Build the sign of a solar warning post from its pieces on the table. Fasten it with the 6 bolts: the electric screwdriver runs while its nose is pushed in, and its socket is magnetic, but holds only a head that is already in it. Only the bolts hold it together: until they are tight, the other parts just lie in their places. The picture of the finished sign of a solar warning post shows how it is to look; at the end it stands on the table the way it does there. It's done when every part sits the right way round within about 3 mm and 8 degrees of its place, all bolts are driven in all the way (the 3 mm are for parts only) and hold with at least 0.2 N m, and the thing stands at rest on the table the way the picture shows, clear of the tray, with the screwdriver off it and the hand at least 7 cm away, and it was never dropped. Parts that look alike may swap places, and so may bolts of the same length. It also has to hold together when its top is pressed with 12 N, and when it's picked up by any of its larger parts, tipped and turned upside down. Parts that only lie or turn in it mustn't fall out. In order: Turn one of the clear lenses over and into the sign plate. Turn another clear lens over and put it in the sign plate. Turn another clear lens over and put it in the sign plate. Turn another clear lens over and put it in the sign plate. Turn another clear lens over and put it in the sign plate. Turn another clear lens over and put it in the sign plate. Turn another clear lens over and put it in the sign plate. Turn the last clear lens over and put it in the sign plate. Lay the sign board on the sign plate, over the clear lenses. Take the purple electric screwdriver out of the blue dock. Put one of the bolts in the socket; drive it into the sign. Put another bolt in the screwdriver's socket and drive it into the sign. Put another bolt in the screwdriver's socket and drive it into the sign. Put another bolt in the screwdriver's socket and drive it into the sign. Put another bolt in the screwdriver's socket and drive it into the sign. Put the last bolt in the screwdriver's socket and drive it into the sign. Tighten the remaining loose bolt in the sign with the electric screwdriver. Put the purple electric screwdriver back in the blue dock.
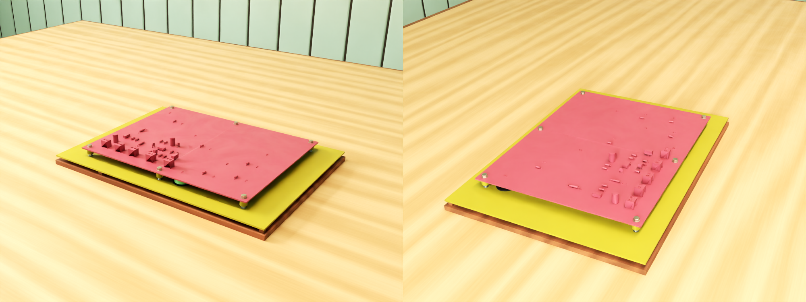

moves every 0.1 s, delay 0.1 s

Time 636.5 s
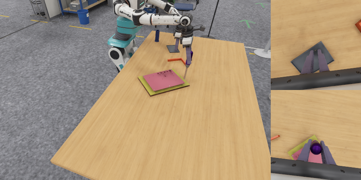C541 R588647492526596493467502406032e505590534 L595695627501600501464501407015e581620700

L500502500
hold
hold
L500500500500500500495
hold
hold
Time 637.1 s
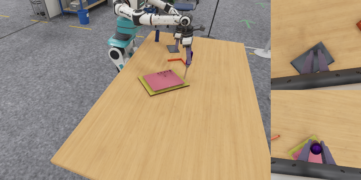C541 R588647492526596493467502406032e505590534 L595696627501600501464501407015e581620700

L500500500500500500497
hold
L500500500500500500497
hold
hold
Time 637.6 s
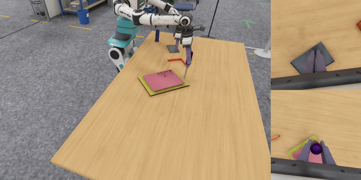C541 R588647492526596493467502406032e505590534 L595696627501600501464502407006e581620700

L500500500500500500504
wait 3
L499500501e501497502
L496499502
L494498502
L495499502
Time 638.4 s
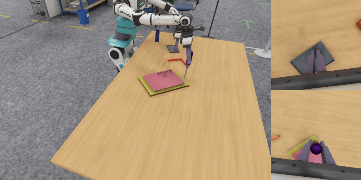C541 R588647492526596493467502406032e505590534 L594695627501600501464501407006e581619700

L496501501
hold
L499501500500500500515
L499500500500500500509
hold
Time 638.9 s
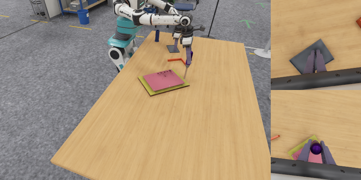C541 R588647492526596493467502406032e505590534 L592696627501600501464502407008e581620701

hold
hold
hold
L501498500
L501492500
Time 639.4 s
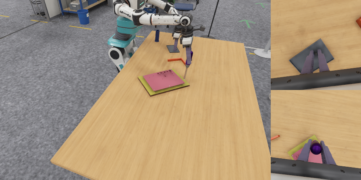C541 R588647492526596493467502406032e505590534 L592696627501600501464502407015e581620701

L503486500
L508482498
L511483497
L511487496
L508492497
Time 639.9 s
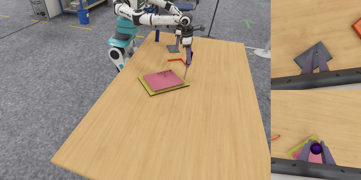C541 R588647492526596493467502406032e505590534 L596688626501600501464502407015e582616700

L504496499
hold
hold
hold
hold
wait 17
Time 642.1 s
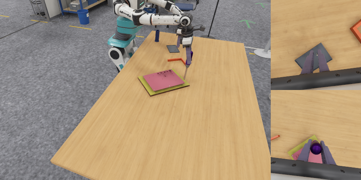C541 R588647492526596493467502406032e505590534 L598686626501600501464502407015e582615699

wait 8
L500499500500499500495
L499496501500495500500
L497493502500491500500
L496490503500487500500
L496492503500486500500
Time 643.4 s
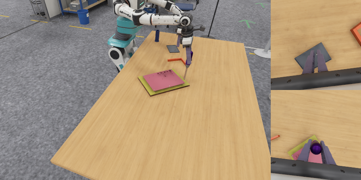C541 R588647492526596493467502406032e505590534 L597684626501600502473502404010e583614700

L496502503500489500500
L497513502500493500500e499504503
L499518500500497500503
L500516500
L500509500
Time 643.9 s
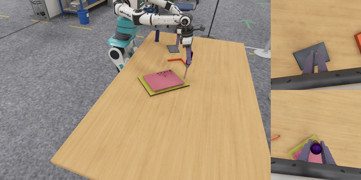C541 R588646492526596493467502406032e505590534 L596688627500600502488502401010e582617700

L500502500499500500497
hold
L500500500500500500500
hold
hold
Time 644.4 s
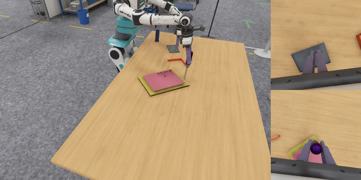C541 R588647492526596493467502406032e505590534 L596690627500600501488501401009e582617701

hold
hold
hold
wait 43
R500500500 L499501500
R500505500 L500507500
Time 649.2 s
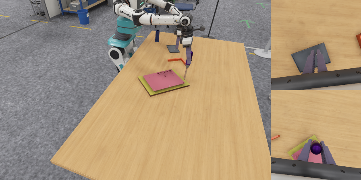C541 R588647492526596493467502406032e505590534 L596690627500600501488501401009e582617701

R500509501 L500512500
R500509501 L500511500
R500507500 L500507500
R499505500 L500505501
R500502500 L500504501
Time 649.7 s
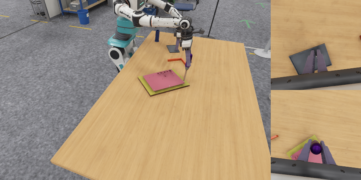C541 R588651492526596493467502406032e505592534 L596695627500600501488501401009e581619700

R500501500 L500503500
L500502500500500500497
R500500500
R499500500
R500500501 L499501500500500500497
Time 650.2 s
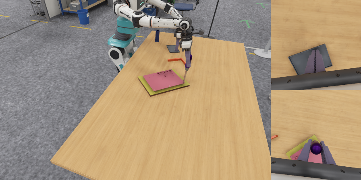C541 R588652492526596493467502406032e505593534 L596696627500600501488501401003e581620700

R500500500
R500501500
R500502500 L499501500500500500504
hold
R500501500
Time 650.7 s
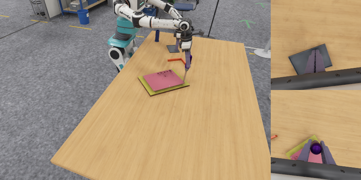C541 R588653492526596493467502406032e505593534 L596696627501600501488502401002e581620700

R500501500
R500501501
hold
R499501500
R499502500
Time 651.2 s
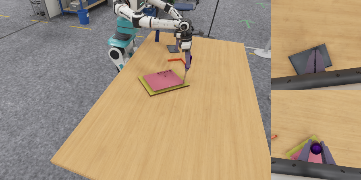C541 R588654492526596493467502406032e504594534 L596696627501600501488501401002e581620700

hold
R500502500
hold
R500500500
R500498500
hold
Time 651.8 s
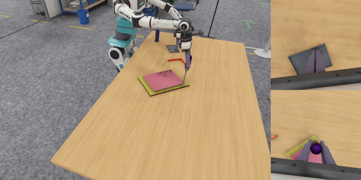C541 R588654492526596493467502406032e504594534 L596696627500600501488501401002e581620700

hold
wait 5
L500500500
L500492500
L500481500
R500500500 L501471499498498503500
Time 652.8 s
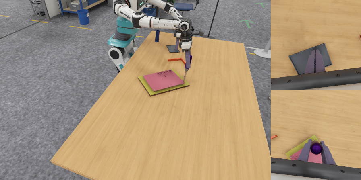C541 R588653492526596493467502406032e505593534 L595692627500600501488501401002e581619701

L500465498496494507500
R500501501 L500472497495492510500
R500502500 L501486496493491511500
R500503500 L501494495492490512500e501501507
R500504500 L501495494493489513500
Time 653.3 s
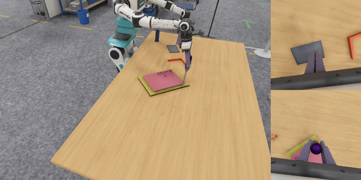C541 R588654492526596493467502406032e505594534 L595680625485598491502491400002e583616703

L501494494493489513500
R500505500 L500495494493490512500
L501495494493490512500
L502494494493490513500
R499505499 L502494494493490513500
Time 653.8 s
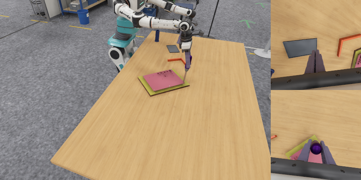C541 R588654492526596492467501406032e505594534 L596676621463588471528480406002e582619706

L501494494493490513500
L501494494494490513500
R500505500 L502493494494490513500
R500506500 L503493494494490513500
R499507500 L503493495494490513500
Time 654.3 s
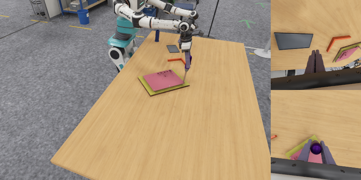C541 R588654492526596493467502406032e505594534 L597672618451574454548479415002e581622707

R499507500 L503493494494490513500
R500507499 L503493494494489513500
R500507499 L503493494494490513500
R500507500 L504493495494490513500
L504492494494490514500
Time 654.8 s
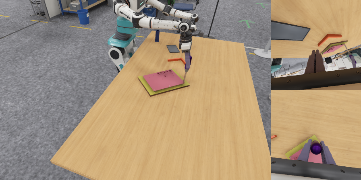C541 R588655492526596493467502406032e505594534 L599667614446552434570486430002e579628709

R499508500 L504493494494490514500
L504493493493490513500
L503493492494490513500
L497494482495491511500
L488496470496493509500e492513497
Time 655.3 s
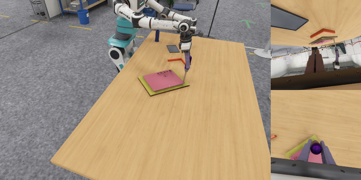C541 R588655492526596492467501406032e504594534 L600662609449531420584498446002e575635710

L486497469497496506500
L489499477499498502500
L493500487
L497501494
L499501497
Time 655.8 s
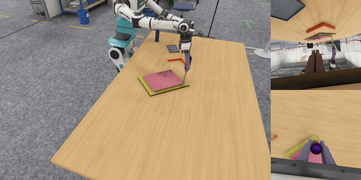C541 R588655492526596493467502406032e504595534 L595661599451526417586501449002e573638707

hold
hold
hold
hold
hold
